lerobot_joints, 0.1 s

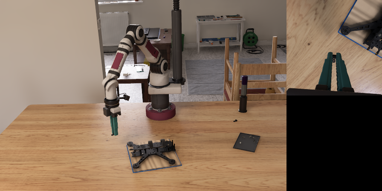R joints 28 37 100 -15 52 10, 366 -198 88, -1 -1 -100, 78 63 -2, 8. Camera 1703 94 830, -92 -10 -38, -9 99 -6
{"j1.pos": 27.8, "j2.pos": 36.6, "j3.pos": 99.6, "j4.pos": -15.0, "j5.pos": 51.6, "j6.pos": 10.4, "grip.pos": 10}

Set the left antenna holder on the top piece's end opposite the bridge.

{"j1.pos": 20.9, "j2.pos": 35.3, "j3.pos": 101.4, "j4.pos": -13.9, "j5.pos": 51.1, "j6.pos": 18.4, "grip.pos": 0}
